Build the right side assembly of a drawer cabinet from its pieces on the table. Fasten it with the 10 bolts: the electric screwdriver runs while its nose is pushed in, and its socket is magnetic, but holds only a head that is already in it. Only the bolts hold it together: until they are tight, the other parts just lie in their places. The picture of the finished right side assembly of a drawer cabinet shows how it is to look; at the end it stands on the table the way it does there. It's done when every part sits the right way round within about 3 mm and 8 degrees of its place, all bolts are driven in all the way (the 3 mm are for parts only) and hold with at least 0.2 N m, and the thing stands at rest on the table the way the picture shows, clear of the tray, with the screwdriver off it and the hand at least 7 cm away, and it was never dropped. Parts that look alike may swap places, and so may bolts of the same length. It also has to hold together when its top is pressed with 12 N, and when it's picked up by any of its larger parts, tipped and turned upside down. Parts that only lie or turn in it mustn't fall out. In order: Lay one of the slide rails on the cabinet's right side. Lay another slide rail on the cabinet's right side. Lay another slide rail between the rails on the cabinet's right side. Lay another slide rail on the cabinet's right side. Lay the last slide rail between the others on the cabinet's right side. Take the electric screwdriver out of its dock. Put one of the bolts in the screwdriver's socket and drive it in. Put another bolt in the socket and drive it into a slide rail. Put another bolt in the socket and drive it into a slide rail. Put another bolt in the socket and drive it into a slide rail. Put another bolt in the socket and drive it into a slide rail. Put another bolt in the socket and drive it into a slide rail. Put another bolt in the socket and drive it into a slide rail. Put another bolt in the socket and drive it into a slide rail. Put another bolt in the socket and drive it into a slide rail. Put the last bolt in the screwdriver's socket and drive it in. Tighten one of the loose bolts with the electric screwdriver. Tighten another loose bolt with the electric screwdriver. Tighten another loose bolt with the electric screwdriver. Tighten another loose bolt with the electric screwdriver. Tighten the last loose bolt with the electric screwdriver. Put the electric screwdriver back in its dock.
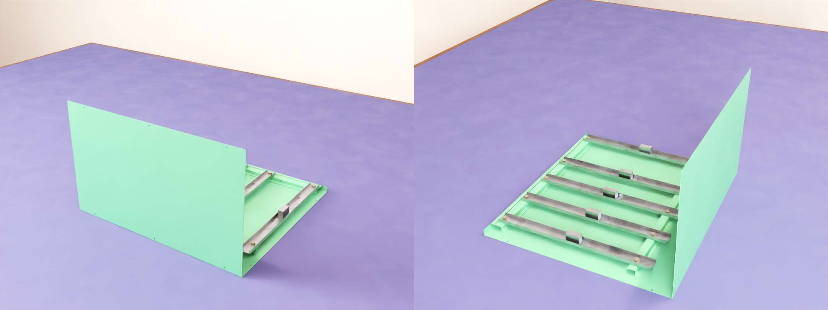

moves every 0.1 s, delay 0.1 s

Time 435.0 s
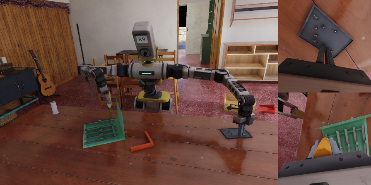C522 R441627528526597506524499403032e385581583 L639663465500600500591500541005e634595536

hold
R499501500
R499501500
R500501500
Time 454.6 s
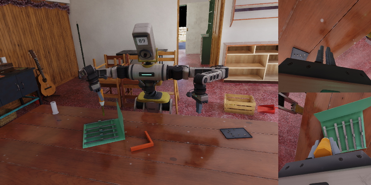C522 R430621526525597506524499403032e384591584 L583639496501600500470500595009e637591544

L452499513501467500500e482511460
Re500499500 L452499512501467501500
L452500511500467501500e471509456
L452500509500466500500
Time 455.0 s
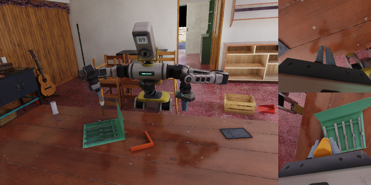C522 R430621525525597506524499403032e384590584 L563638502500600501429500570009e629597527

L451498508500466500500
L451500508500467500500
L450502506500467500500e453500464
L450503505500467501500e453494469
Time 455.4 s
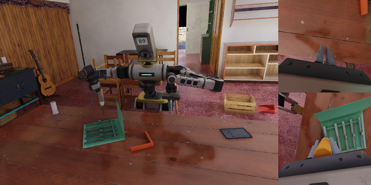C522 R430621526525597506524500403032e384590584 L539639506501600501403501522009e606600504

L450504504500467501500
L451506503500467501500
L451506500500467501500
L452509499500467500500
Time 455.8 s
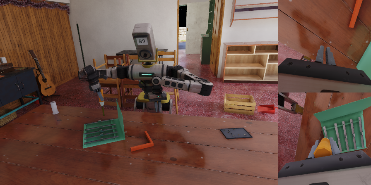C522 R430621526525597506524500403032e384591583 L518641508500600501403500474009e585600494

L451510498500467500500
R500499500 L452510497499467501500
L454513495499467501500
L457516494500467501500
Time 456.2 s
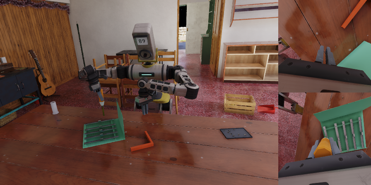C522 R430621526525597506524500403032e384591583 L499644507500600501423501436009e569601492

L466519494500468501500
L476519494500471501500
L486515496500478501500e485541512
L495510498500486500500e488558519
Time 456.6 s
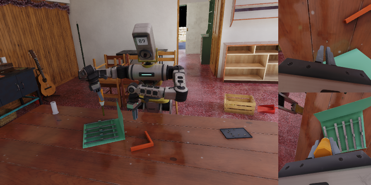C522 R430621526525597506524499403032e384591583 L483652504500600500464500407009e553611495

L501507499500492500500e494540515
L501503499
hold
hold
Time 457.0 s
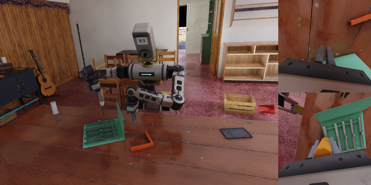C522 R430621526525597506524499403032e384591584 L483655504500600501473501404009e552621499

hold
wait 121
L501501500500501500500
L501501499500502500500e502496498
L501505498500503500500e504493496
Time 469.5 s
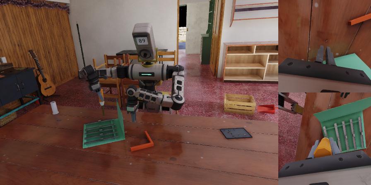C522 R430621526525597506524499403032e384591584 L483655504500600501472500404009e552620499

L502511497500505500500
L502515498500506500500
L501516499
L500514500500502500500
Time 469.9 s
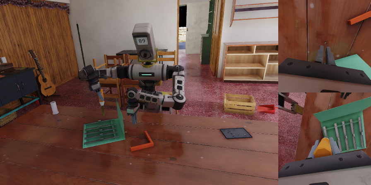C522 R430621526525597506524500403032e384591584 L483660503500600500465500406009e554621498

L500509500
L500504500
L500502500
hold
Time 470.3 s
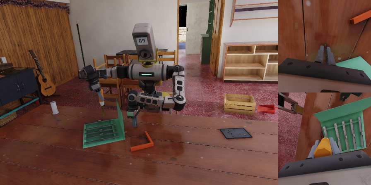C522 R430621526525597506524499403032e384591584 L483663503500600500465500407009e554622499

hold
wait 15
L500501500
L500504500
L500505500
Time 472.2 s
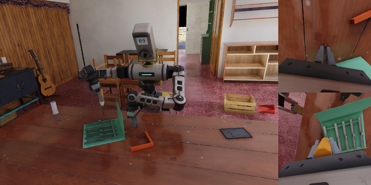C522 R430621526525597506524499403032e384591584 L483664503500600500465500406009e554622499

L500504500
L500504500
L500504500
L500504500
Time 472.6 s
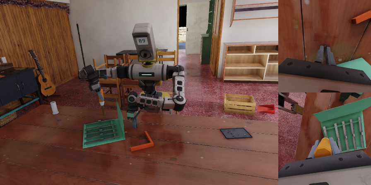C522 R430621526525597506524499403032e384591584 L483666503500600500465500407009e554623499

L500504500
L500505500
L500500500
hold
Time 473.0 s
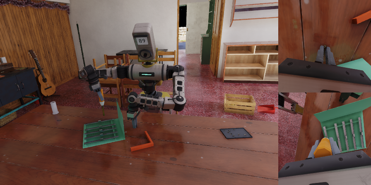C522 R430621526525597506524499403032e384591584 L483666503500600500464500407009e554623499

hold
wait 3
L500500500500500500491
hold
hold
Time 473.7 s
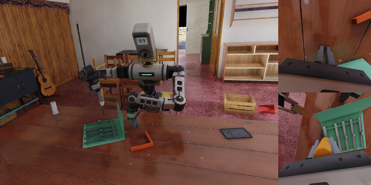C522 R430621526525597506524499403032e384591584 L483666503500600500465500406002e554623499

hold
hold
hold
hold
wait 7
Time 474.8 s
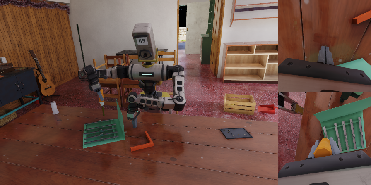C522 R430621526525597506524499403032e384591584 L483666503500600500465500406002e554623499

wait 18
L500499500
L500498500
L500496500
L500494500
L500493500
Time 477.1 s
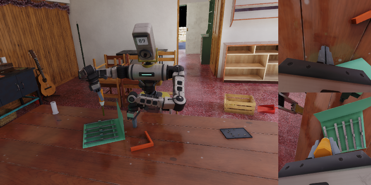C522 R430621526525597506524499403032e384591584 L483665503500600500465500406002e554622499

L500493500500504500500
L500492500500510500500
L501492500500519500500
L502493499500529500500
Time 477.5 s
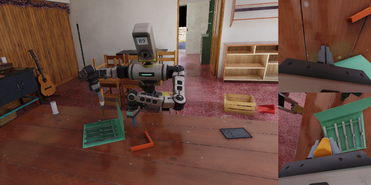C522 R430621526525597506524499403032e384591584 L483662503500600500458500409002e554621498

R500497500 L503494499500536500500
R500492500 L503493498500539500500e505481493
R504486504 L503493498500540500500
R512481512500499500500 L504494498500541500500e505483494
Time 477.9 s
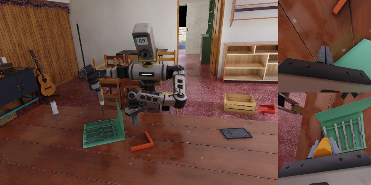C522 R430620526526597506524500403032e385591583 L484659502500600501420500440002e555615496

R521480521500497500500 L505495498500541500500
R529480527500496500500 L506494497500540500500
R534482529500496500500 L506495497500540500500
R537485528500496500500 L506496497500540500500
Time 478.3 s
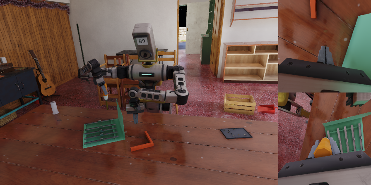C522 R438612533525597506527499404032e385588583 L486656501500600501400500497002e557610494

R539486525501496500500 L506497497500540500500
R542487522501496499500 L506497497500540500500
R544488517500496499500 L506497497500540500500
R546488512500496499500 L506497497500540500500
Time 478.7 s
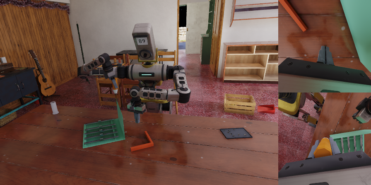C522 R457606545525597508533499406032e388582572 L489655500500600501420500560002e561606493

R547489503501496500500e522476457 L506498497500541500500
R547491493501496500500 L507498497500541500500
R545492482500497499500 L507498496500540502500
R540494472500497499500 L505498496499540506500
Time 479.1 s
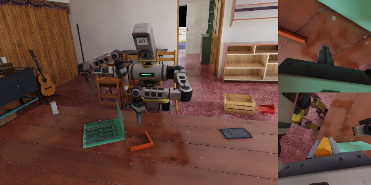C522 R477602545524597510539500408032e399573553 L492654499500600500468500595002e564604493

R533496464500496499500 L502498497500540515500
R527499459500496499500 L500498499503540526500e545521508
R522501456499496500500 L500497501508539532500
R517503455499497500500 L500497503513537534500
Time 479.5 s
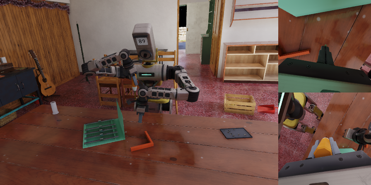C522 R489600532524596512544500410032e409571543 L493653498480598506520498598002e575608494

R512504456499497500500 L501495504517534534500
R509506455500496500500 L502494504521527533500
R507508456500496500500 L502492504524519531500
R504511463 L502492503525511529500
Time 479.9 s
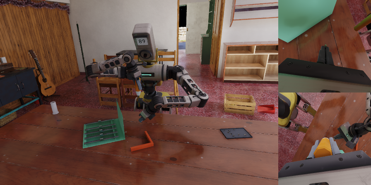C522 R495602514523597513549500413032e419573534 L493651499448572546564498576002e588620501

R502512473499498500500 L501492503523504526500
R501511485 L501494502518501518500
R500508494 L500496501511500511500
R499504499 L499497501505500505500
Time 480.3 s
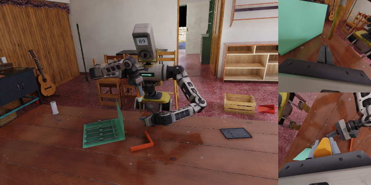C522 R496607502522597513551500414032e424576530 L494648500433527569572500570002e587633507

L500499500
hold
hold
hold
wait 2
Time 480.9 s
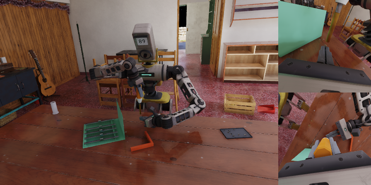C522 R496608501522597513551500414032e424576530 L494647500432524570572500570002e587634507

hold
hold
hold
hold
hold
hold
hold
hold
L500500500500501500500
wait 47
R500500500
R500502500
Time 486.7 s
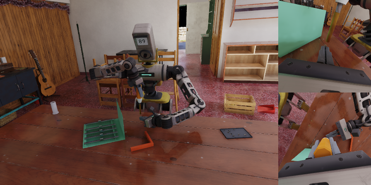C522 R496608501522597513551499414032e424576530 L494647500433524570572500569002e586634507

hold
R500501499
hold
R500501500
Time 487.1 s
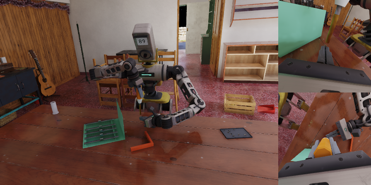C522 R496609501522597513551499414032e424577530 L494647500433524570572500569002e586634507

hold
R499501500
hold
R500501500
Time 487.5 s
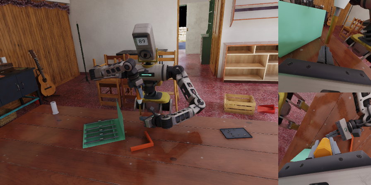C522 R496610501522597513551499414032e424577530 L494647500433524570572500569002e586634507

R500501500
R500501500
R500501500
R500501500
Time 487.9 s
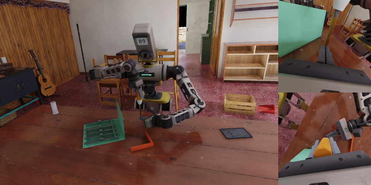C522 R496611501522597513551499414032e424577530 L494647500433524570572500569002e586634507

R499501499
R499501499
R500501500
R500501500
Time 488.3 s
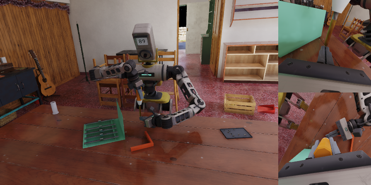C522 R496612501522597513551500414032e424578530 L494647500433524570572500569002e586634507

R500501500
R500501500
R500502500
hold
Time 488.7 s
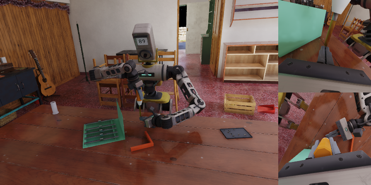C522 R496612501522597513551500414032e424578530 L494647500433524570572500569002e586634507

R500499500 L500499500500500500500
L500499500
hold
hold
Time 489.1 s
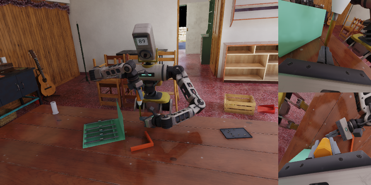C522 R496612501522597513551500414032e424578530 L494647500433525570572500569002e586634507

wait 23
R499500499
hold
hold
hold
hold
R500501499
hold
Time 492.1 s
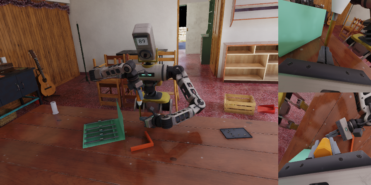C522 R496612501523596513551500414032e424578530 L494648500433525570572499569002e586634507

hold
R499500500
hold
hold
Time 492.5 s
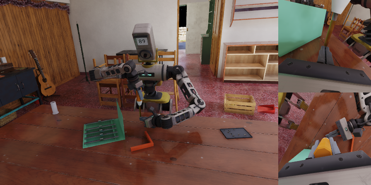C522 R495612501523596513551500414032e423578530 L494648500433525570572499569002e586634507

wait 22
R500501500
R501504500
R501506501
R501506501
R500505500
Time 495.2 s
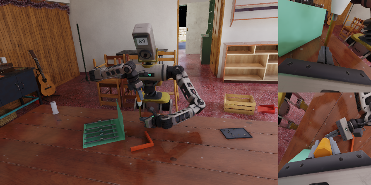C522 R496613501523597513551500414032e423579530 L494648500433525570572499569002e586634507

R500504500
R501503500
R501503500
R501501499
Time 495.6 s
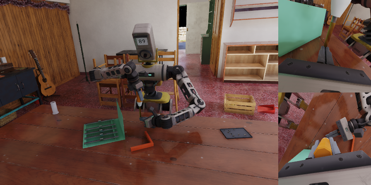C522 R496614501522597513552500414032e424579530 L494648500433525570572499569002e586633507

R501498500
R501496500
R501497501
hold
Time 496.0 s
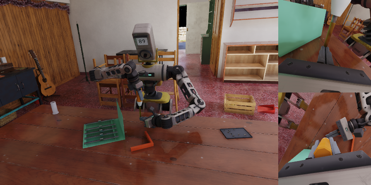C522 R496613501522597513551500414032e424578530 L494647500433525570572500569001e586633507

hold
hold
R500499500
hold
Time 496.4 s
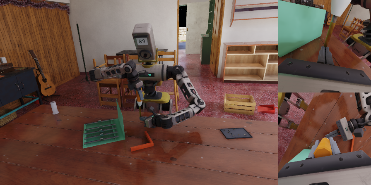C522 R496613501522597513551500414032e424578530 L494647500433525570572500569001e586634507

hold
hold
hold
hold
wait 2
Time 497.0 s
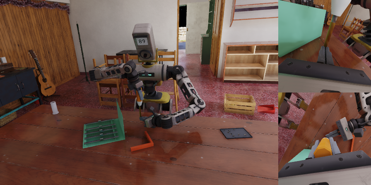C522 R496613501522597513551500414032e424578530 L494647500433525570572500569002e586634507

hold
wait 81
L500501500500500500515
L500501500500500500512
hold
